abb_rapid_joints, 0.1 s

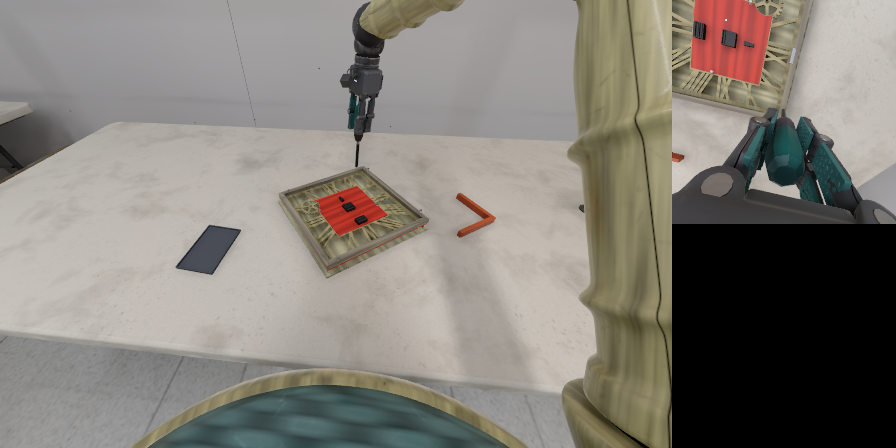R joints 136 -2 26 68 -14 -72 82, 873 19 951, -3 5 -100, 84 55 0, 27. Torso joints 407. Base. Head 6 44. Camera 131 9 1259, 71 8 -70, 11 -99 0
MoveAbsJ [135.6,-2.0,25.9,67.6,-13.9,-71.7,81.6], vmax, fine, tool0;
g_MoveTo 27.1;
Set_torso [407.0];
Set_base [0.0,0.0,0.0];
Set_head [6.2,44.4];

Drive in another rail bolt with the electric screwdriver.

MoveAbsJ [135.3,-1.9,25.9,67.6,-13.7,-71.8,81.6], vmax, fine, tool0;
g_MoveTo 1.3;
Set_base [-0.1,0.0,0.0];
